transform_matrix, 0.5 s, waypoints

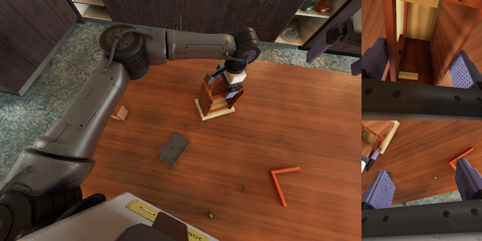R 589 -231 368, 0 0 -100, 0 -100 0, 94. L 581 -18 169, 0 0 -100, 77 64 0, 94. Base. Head 23 69. Camera 211 22 593, 33 14 -93, 39 -92 0
right matrix: 1.000 -0.003 0.002 0.589 -0.003 -1.000 0.000 -0.231 0.002 0.000 -1.000 0.368; gripper: 0.094
left matrix: -0.640 0.768 0.003 0.581 0.768 0.640 0.001 -0.018 -0.001 0.003 -1.000 0.169; gripper: 0.094
base: 0.000 0.000 0.000
head: 0.406 1.200

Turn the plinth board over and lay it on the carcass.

left matrix: -0.832 0.554 0.017 0.569 0.496 0.757 -0.425 -0.061 -0.249 -0.345 -0.905 0.285
